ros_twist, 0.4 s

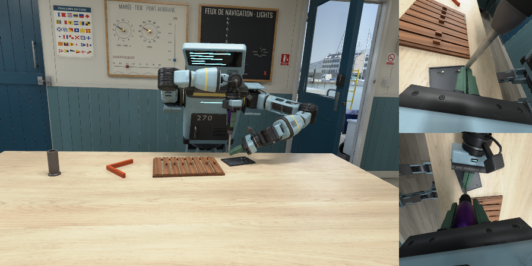R 418 40 954, 0 0 -100, 98 21 0, 34. L 417 55 806, -20 -84 -50, -97 12 19, 2. Base. Camera 1620 -242 1194, -97 11 -23, 10 99 4

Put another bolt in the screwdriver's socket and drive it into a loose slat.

right_twist: {linear: {x: 0.000, y: -0.001, z: -0.001}, angular: {x: 0.00, y: 0.00, z: 0.00}}
right_gripper: {position: 0.000}
left_twist: {linear: {x: 0.003, y: 0.002, z: 0.001}, angular: {x: -0.05, y: -0.35, z: 0.00}}
left_gripper: {position: 0.000}
cmd_vel: {linear: {x: 0.000, y: 0.000}, angular: {z: 0.000}}
